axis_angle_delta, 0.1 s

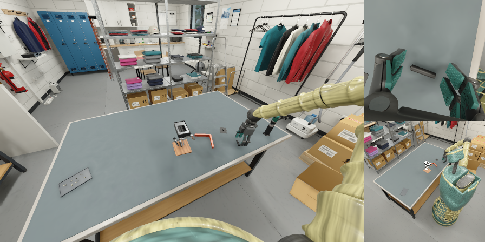R 685 -550 36, 1 7 -100, -100 10 0, 75. Base. Head -9 38. Camera 135 -15 709, 78 -12 -62, -15 -99 0

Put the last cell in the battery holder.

position: -0.2 -0.2 -0.4; rotation: -0.56 0.09 -0.82 6.1
base: 0.0 0.0 0.0
